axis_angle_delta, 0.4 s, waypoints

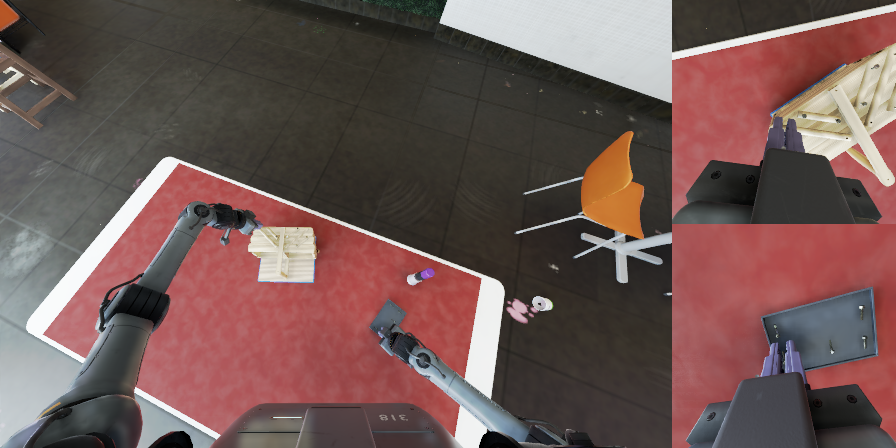R 133 -196 23, 15 16 -98, 73 -68 0, 10. L 549 324 182, 23 -22 -95, -71 -70 0, 6. Base. Head 0 69. Camera 216 0 1050, 36 0 -93, 0 -100 0

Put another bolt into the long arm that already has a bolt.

right position: 0.0 0.0 0.0; gripper: 1.0
left position: 0.0 0.0 -0.3; rotation: 0.63 -0.71 0.31 0.1; gripper: 0.0
base: 0.0 0.0 0.0
head: 0.1 0.0
